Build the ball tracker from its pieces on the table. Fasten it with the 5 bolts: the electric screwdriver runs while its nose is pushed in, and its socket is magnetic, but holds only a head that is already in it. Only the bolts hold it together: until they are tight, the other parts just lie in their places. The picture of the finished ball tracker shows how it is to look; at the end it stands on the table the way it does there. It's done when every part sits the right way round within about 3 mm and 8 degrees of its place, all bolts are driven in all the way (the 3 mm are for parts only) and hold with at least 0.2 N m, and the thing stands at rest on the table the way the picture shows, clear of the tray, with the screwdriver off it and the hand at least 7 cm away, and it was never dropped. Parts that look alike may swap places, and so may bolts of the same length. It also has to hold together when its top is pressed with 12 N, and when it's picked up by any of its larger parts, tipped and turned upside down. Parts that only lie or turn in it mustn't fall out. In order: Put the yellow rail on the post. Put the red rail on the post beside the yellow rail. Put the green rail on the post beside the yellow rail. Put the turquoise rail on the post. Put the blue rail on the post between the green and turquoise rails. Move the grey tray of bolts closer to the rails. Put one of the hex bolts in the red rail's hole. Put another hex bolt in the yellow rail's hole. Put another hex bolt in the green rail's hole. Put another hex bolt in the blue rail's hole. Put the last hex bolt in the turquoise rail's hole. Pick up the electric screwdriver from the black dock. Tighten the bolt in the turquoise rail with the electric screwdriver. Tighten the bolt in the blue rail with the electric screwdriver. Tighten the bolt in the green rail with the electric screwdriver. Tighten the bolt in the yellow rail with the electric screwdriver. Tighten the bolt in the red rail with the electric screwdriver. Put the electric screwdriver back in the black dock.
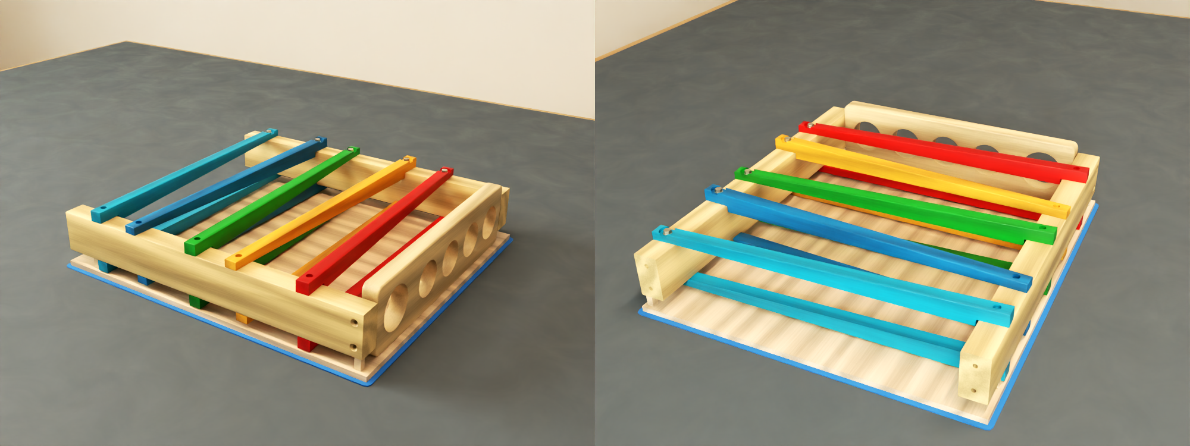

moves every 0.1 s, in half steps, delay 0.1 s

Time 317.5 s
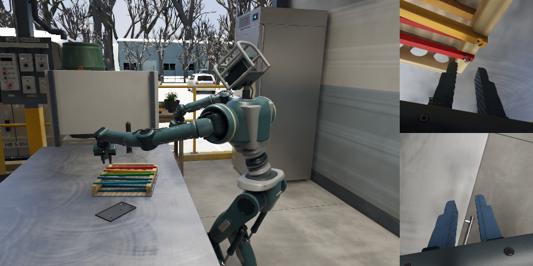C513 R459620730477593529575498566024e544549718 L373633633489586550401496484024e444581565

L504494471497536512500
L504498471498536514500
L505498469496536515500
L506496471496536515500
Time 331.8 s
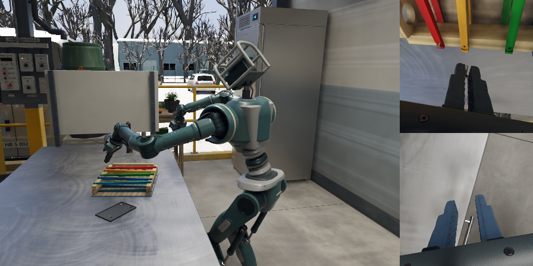C513 R459620730477593529575498566024e544549718 L374630624453587517473504404006e446587554

L498534505
L500526500
L500516500
L499506498
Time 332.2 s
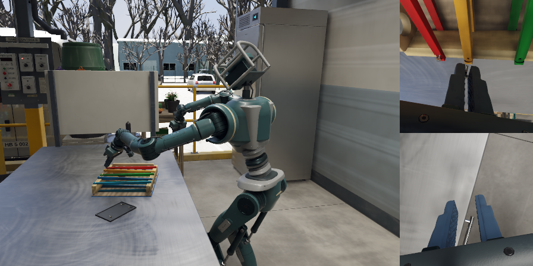C513 R459620730477593529575498566024e544549718 L373637626450585517470502405006e447590556

L500504500
hold
hold
hold
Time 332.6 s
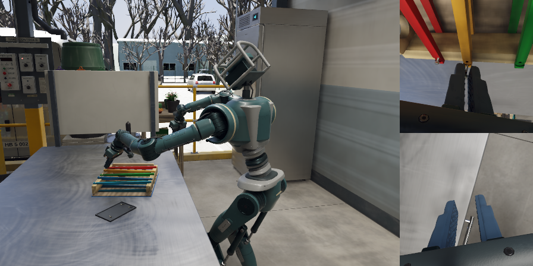C513 R459620730477593529575498566024e544549718 L373638626450585517470502404006e447590556

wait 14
L500502500
hold
L500504500
hold
L500504500
hold
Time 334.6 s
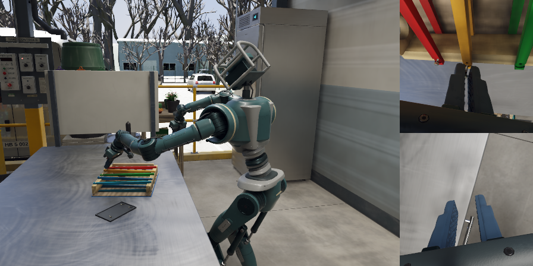C513 R459620730477593529575498566024e544549718 L373638626450585517470502404006e447590556

L500504500
hold
L500504500
hold
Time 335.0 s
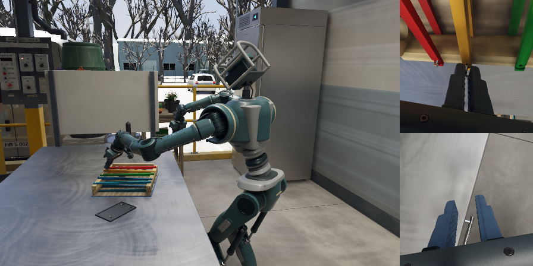C513 R459620730477593529575498566024e544549718 L373639626450585517470502404006e447591556

L500504500
hold
L502504499
hold
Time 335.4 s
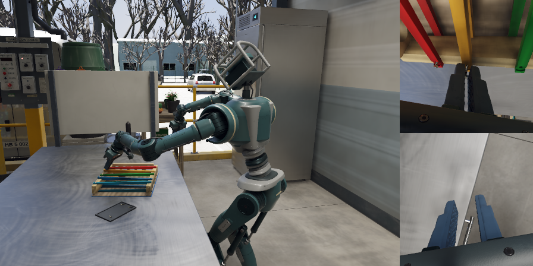C513 R459620730477593529575498566024e544549718 L373640626450585517470502404006e447591556

L502502499
L501502502
L501504502
L499504503
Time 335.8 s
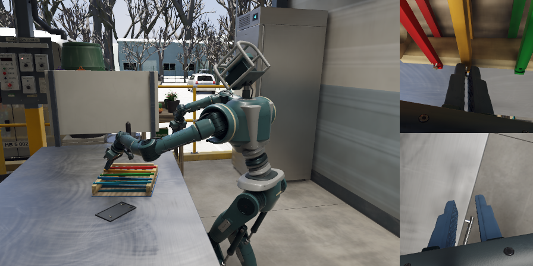C513 R459620730477593529575498566024e544549718 L373640626450585517470502404006e447591556

L498504501
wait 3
L499502498
hold
L501504497
hold
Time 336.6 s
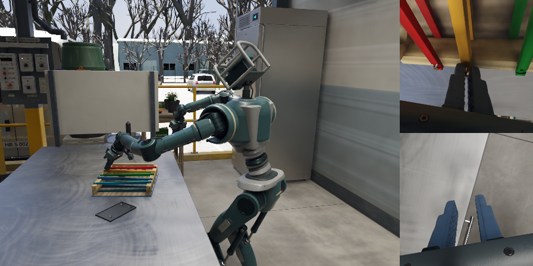C513 R459620730477593529575498566024e544549718 L373641626450585517470502405006e447591556

hold
hold
hold
Le487462495
hold
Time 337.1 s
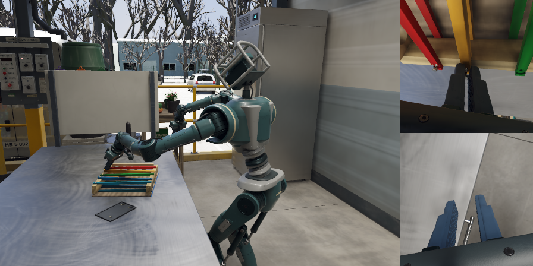C513 R459620730477593529575498566024e544549718 L373641626450585517470502405006e447591556

hold
hold
hold
hold
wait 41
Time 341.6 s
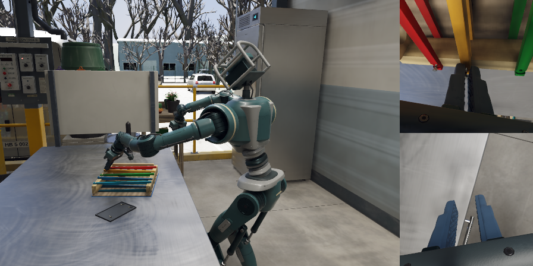C513 R459620730477593529575498566024e544549718 L373641626450585517470502404006e446586555

hold
hold
hold
hold
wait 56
